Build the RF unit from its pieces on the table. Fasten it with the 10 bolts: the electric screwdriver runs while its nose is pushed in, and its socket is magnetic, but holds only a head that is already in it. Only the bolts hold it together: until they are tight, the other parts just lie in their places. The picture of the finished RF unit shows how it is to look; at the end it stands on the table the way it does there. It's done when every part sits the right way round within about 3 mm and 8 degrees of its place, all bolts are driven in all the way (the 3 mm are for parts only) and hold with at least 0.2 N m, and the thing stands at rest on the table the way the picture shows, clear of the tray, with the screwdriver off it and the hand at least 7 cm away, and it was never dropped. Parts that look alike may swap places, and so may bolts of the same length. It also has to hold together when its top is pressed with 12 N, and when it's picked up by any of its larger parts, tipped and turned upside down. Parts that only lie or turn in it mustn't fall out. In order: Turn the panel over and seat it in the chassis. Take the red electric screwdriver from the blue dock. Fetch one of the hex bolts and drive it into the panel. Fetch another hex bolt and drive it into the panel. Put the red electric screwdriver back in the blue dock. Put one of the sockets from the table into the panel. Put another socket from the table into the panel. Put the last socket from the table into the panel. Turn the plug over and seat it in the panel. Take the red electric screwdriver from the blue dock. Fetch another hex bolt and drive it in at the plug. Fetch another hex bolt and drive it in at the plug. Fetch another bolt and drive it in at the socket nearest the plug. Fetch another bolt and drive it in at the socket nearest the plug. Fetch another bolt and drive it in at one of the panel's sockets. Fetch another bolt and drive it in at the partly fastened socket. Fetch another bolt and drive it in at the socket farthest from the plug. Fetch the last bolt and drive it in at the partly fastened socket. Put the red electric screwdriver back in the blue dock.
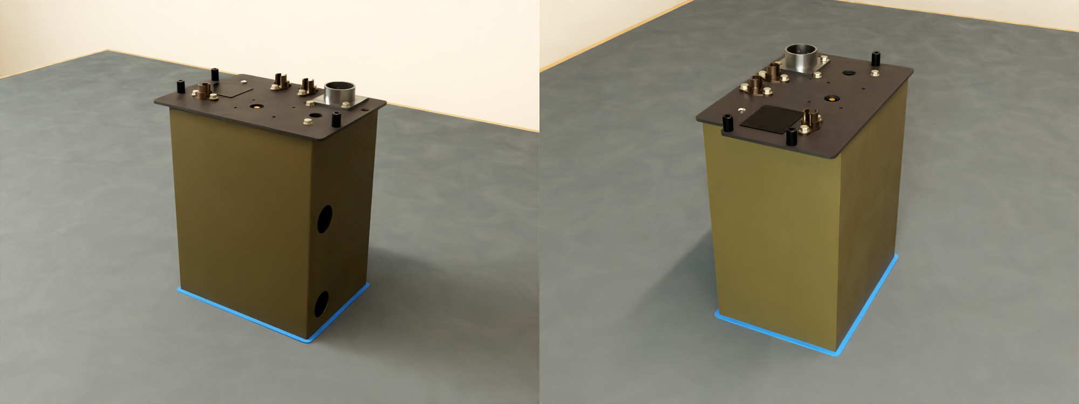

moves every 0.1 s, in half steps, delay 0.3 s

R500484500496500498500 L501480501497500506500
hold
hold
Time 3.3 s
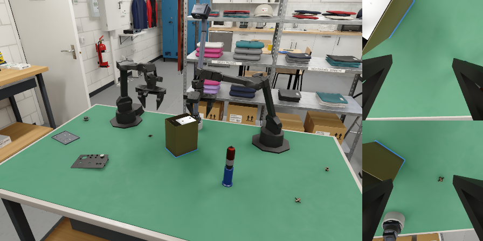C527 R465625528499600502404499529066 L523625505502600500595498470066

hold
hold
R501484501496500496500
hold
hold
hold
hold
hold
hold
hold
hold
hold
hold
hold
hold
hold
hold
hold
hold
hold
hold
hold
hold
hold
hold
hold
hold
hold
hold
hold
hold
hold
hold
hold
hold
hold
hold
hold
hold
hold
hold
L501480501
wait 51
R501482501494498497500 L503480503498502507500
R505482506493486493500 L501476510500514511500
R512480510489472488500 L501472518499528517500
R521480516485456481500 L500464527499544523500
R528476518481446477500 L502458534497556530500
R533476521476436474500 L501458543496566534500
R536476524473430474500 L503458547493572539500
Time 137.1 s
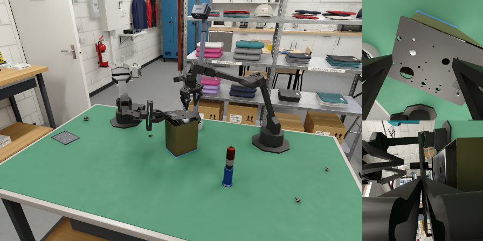C527 R487631518597514519488599491002 L514624529494599509441504420066

R499480499
R497480497
R494478497
R493478495
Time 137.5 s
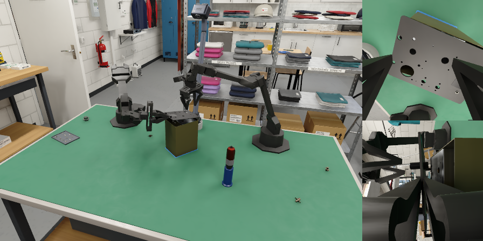C527 R487632518597513519489599489002 L514624529494599509441504420066

R493478493
R492476491
R495472491
R499464499
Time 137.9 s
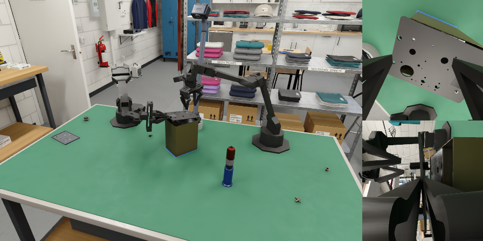C527 R487633519597513518489599488002 L514624529494599509441504420066

R503458503
R503458506
hold
hold
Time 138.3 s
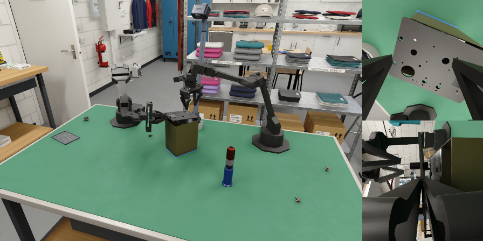C527 R487633518597513518489599489002 L514624529494599509441504420066

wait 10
R503464503
R500474500
R501476499
R504474499
R503474494
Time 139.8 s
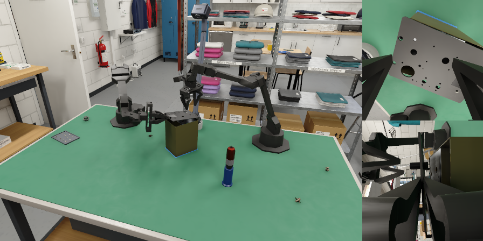C527 R487633518597513518489599490002 L514624529494599509441504420066

R502472490
R500476492
R500482494
R500482497
hold
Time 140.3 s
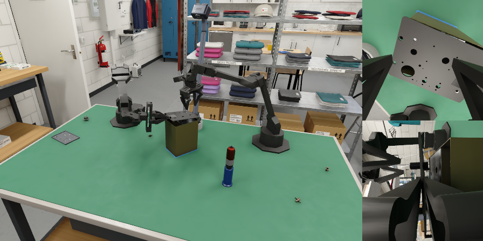C527 R487633518598513518489599489002 L514624529494599509441504420066

hold
hold
hold
hold
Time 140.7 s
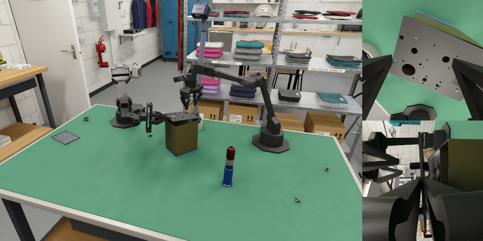C527 R487634518597513518489599488002 L514624529494599509441504420066

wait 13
R500478494500500492500
R499480490505500490500
R497486491508500488500
R497492494506500486500
R497496494505500485500
R496500496505500485500
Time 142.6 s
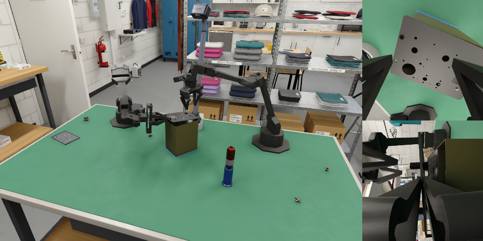C527 R487635518598512519490599491002 L514624529494599509441504420066

R497500497505502485500
R499500499505502485500
R497498500503502486500
R499494499503502486500
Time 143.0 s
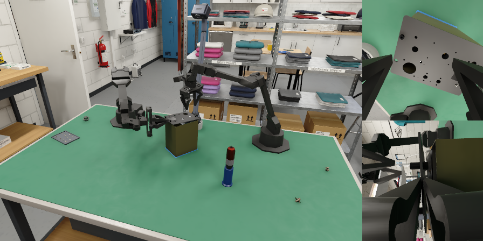C527 R487638518598506520495600495002 L514624529494599509441504420066

R499486499
hold
hold
hold
